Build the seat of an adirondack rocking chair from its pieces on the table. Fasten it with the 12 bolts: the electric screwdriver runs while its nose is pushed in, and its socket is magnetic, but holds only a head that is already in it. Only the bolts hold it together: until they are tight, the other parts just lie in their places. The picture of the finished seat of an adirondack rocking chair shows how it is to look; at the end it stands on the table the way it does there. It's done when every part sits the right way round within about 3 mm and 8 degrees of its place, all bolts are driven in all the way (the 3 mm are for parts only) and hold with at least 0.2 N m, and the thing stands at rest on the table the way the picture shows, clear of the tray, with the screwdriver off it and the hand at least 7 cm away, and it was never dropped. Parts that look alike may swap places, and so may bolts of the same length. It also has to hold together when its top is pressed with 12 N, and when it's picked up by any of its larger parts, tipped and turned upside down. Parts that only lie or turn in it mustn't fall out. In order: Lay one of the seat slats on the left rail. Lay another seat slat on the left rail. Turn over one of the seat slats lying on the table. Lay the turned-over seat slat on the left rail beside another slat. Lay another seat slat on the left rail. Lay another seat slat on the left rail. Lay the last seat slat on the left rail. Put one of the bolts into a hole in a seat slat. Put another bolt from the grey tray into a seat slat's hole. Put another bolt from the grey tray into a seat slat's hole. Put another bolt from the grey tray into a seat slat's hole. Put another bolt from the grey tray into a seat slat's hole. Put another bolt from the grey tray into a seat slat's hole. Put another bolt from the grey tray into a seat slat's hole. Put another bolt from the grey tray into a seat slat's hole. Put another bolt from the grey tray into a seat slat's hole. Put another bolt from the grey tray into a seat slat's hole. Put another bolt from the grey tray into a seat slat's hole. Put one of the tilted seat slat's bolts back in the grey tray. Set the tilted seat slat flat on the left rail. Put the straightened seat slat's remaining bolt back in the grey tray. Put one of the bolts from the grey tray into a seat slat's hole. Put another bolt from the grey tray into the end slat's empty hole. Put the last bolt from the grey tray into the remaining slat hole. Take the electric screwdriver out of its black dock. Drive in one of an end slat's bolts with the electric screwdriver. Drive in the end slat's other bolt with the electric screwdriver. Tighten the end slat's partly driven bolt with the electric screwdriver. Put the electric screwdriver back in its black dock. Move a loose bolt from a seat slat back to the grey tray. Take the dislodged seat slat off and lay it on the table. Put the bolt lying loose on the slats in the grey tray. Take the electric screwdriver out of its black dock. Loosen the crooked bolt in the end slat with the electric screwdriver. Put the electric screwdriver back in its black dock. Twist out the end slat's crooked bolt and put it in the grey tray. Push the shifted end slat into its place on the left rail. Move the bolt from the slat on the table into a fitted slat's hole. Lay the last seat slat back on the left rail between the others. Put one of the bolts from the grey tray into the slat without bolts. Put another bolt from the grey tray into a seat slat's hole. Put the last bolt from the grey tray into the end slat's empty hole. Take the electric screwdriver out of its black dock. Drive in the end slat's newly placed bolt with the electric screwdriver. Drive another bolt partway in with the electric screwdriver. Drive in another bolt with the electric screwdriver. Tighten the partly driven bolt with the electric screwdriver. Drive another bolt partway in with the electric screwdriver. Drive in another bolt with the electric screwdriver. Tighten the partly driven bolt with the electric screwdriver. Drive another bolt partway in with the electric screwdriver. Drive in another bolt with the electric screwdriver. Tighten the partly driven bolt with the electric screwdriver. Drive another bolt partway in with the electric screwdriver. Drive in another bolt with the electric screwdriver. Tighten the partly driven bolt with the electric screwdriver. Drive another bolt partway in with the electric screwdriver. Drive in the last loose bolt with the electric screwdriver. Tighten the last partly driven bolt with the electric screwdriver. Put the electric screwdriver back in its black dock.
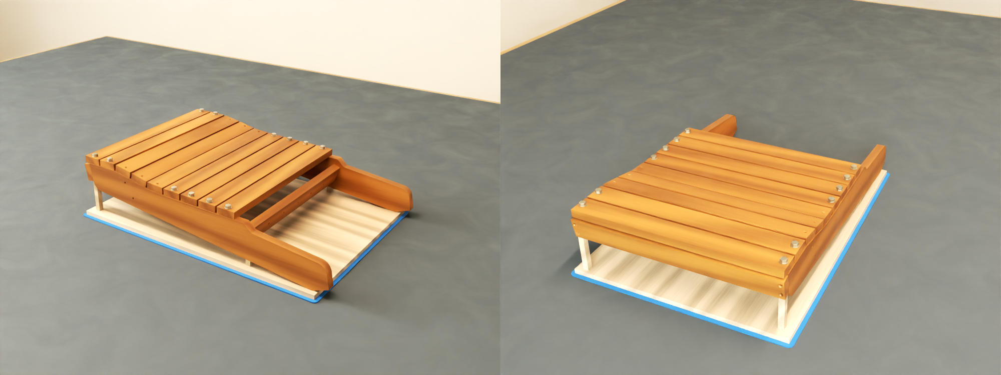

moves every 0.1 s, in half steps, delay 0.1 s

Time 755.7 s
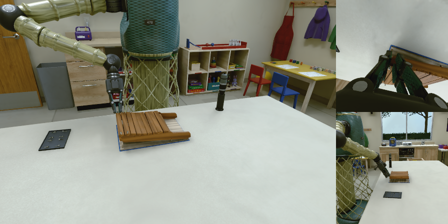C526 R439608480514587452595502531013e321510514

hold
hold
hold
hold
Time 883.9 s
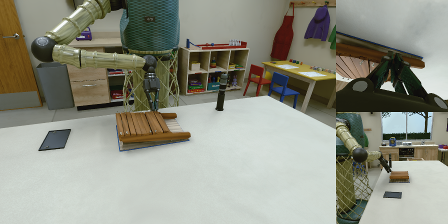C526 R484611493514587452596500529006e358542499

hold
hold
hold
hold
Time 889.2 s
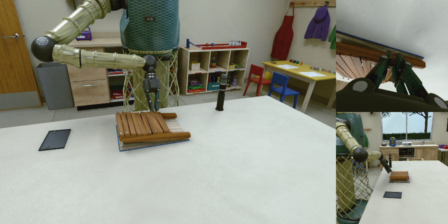C526 R484611493513587452596501529013e359542499

hold
hold
hold
hold
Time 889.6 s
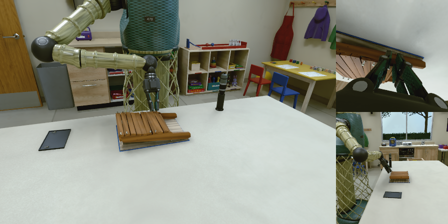C526 R484611493513587452596501529013e359542499

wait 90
R500488502
R500470502
R498458498504500500500
R494456494508502500500
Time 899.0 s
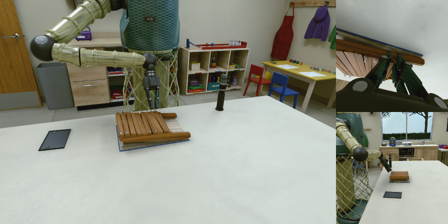C526 R483608493514587452596501529013e359540498

R487464491516506501500
R483476489526510502500
R479488487534512504500
R477492487536512504500
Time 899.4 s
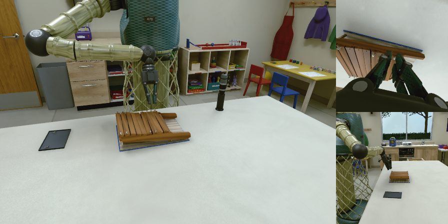C526 R481600491511592462597498525013e356534497

R477492485534512504500e484484503
R477494487534512504500
R475496488534512506500
R477496487533512508500
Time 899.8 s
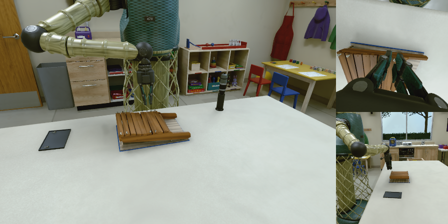C526 R475599488506599489599496514013e352530497

R479500487533512508500
R477504487533512508500
R481514487524510506500e502508502
R487524491512506503500
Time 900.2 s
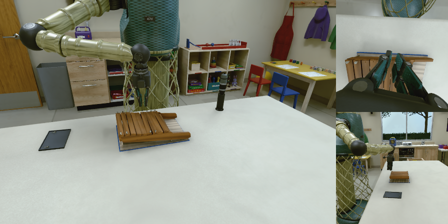C526 R470599485501599513600499504013e352528496

R492524497504502502500
hold
hold
hold
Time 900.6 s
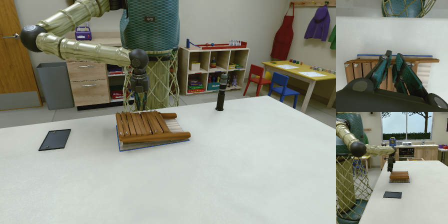C526 R469603484500599516600500503013e351530497

hold
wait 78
R500488504
R498472506
R495478510490498497500
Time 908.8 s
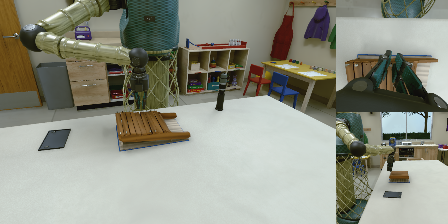C526 R469601485500599516600500503013e351529497

R491496515478494493500
R491508519469492492500e467508524
R493512514465492492500
R495514512463494490500
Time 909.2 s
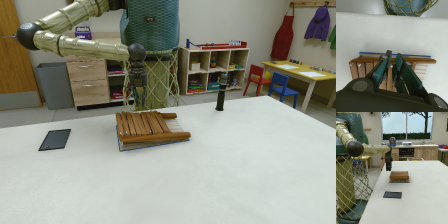C526 R467600488503600502600497507013e346528500

R495514512463492490500
R495514512463492492500
R495514510463492492500
R497514510461492492500e480528533
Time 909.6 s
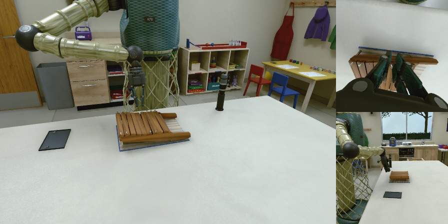C526 R466603490510596476599493514013e341531505

R495514510462494494500
R495518510462494494500
R497518508462494494500
R497518508462494496500
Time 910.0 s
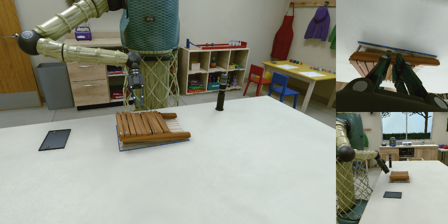C526 R465607492517584448597494522013e337537512

R496518506462494496500
R498520504462494496500e494538534
R498520504464494496500
R498526504472496498500
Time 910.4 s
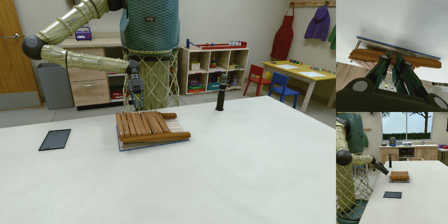C526 R464610493522566428596498527013e335544518

R498532504484498499500
R498524502492500500500
hold
R500502500
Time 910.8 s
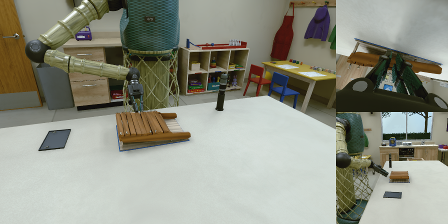C526 R464615494523557421596500529013e336549522

hold
hold
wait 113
R502496500
R502480500
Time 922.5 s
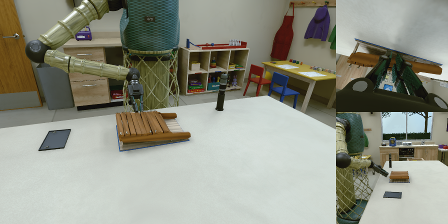C526 R464615494523557421596500529013e336549522

R500462500
R490440493502498506500
R479426485505496516503
R458434467508492530500e472428476
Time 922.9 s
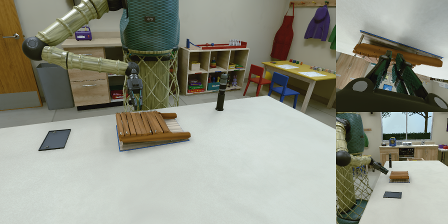C526 R462605493522559422595503530013e334545520

R439454450513486541496
R424478439517484547500
R418496435519482547500
R416508435521480547500e468420496
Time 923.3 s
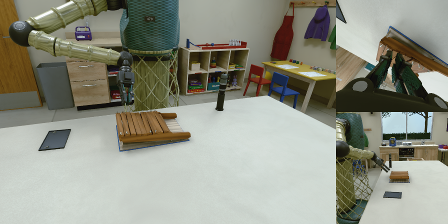C526 R448598482510571430587527541012e328527515

R416510437523478545500
R416510437523478543500
R420510437525478541500
R420510437527476540500e491442491
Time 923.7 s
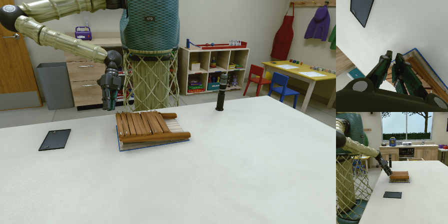C526 R430600469496582443567545560012e322510514

R420508437528474538500
R418508439530474536500
R418508439530474534500e505456486
R420508439532474532500
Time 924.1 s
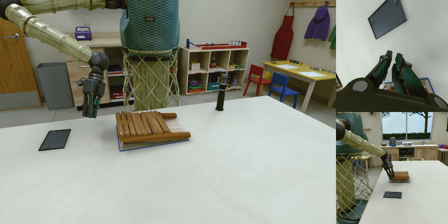C526 R412602455482589459540545580012e320498512

R420508439534474530500
R420506439536472530500e519472477
R420508441536472528500
R420510441538472526500
